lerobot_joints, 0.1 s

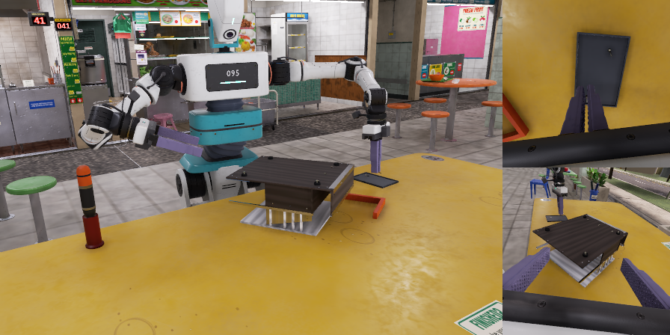R joints 27 56 -9 90 -58 81 -65, 487 -248 238, 20 91 -35, 98 -21 0, 128. L joints 93 74 -108 99 -93 71 -128, 443 425 55, 7 -1 -100, -44 90 -4, 6. Torso joints 327. Base. Camera 1559 -531 500, -88 37 -29, 39 92 -4
{"right_j1.pos": 26.8, "right_j2.pos": 55.5, "right_j3.pos": -9.2, "right_j4.pos": 90.5, "right_j5.pos": -58.2, "right_j6.pos": 81.0, "right_j7.pos": -65.4, "right_grip.pos": 100, "left_j1.pos": 93.5, "left_j2.pos": 73.8, "left_j3.pos": -108.5, "left_j4.pos": 99.0, "left_j5.pos": -92.7, "left_j6.pos": 71.2, "left_j7.pos": -128.4, "left_grip.pos": 5, "t1.pos": 327.5, "forward.pos": 0.0, "left.pos": 0.0, "turn_left.pos": 0.0}

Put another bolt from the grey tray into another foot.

{"right_j1.pos": 26.7, "right_j2.pos": 55.5, "right_j3.pos": -9.2, "right_j4.pos": 90.5, "right_j5.pos": -58.2, "right_j6.pos": 81.0, "right_j7.pos": -65.4, "right_grip.pos": 100, "left_j1.pos": 94.6, "left_j2.pos": 75.2, "left_j3.pos": -105.5, "left_j4.pos": 100.2, "left_j5.pos": -85.7, "left_j6.pos": 72.1, "left_j7.pos": -123.2, "left_grip.pos": 0, "t1.pos": 327.5, "forward.pos": 0.2, "left.pos": 0.0, "turn_left.pos": 0.0}
